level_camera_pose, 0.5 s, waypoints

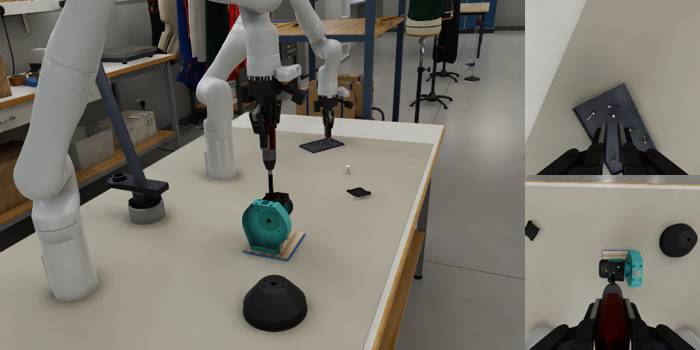R -7 333 1000, 0 100 0, -40 0 -91, 30. L 221 549 1677, 0 100 0, 5 0 -100, 14. Camera 605, -2 39 92, 100 6 0
R498583500500600500460500409030 L555637669500600500505500400014

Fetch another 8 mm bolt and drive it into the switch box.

R498584500500600500460500409000
